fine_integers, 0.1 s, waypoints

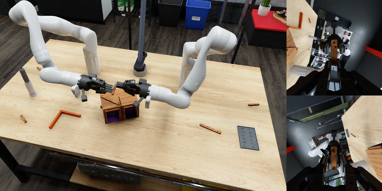R 496 -35 289, 0 100 -9, -31 -9 -95, 34. L 467 14 295, 0 -100 9, 31 8 95, 13. Camera 1250 296 1046, -69 -15 -70, -22 98 1
49561,-3537,28900,-16472,2608,2351,3431,46696,1420,29461,14708,2334,-2499,1319

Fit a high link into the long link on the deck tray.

49545,-3535,28936,-16559,2488,2305,29,46745,1462,29489,14770,2301,-2461,0
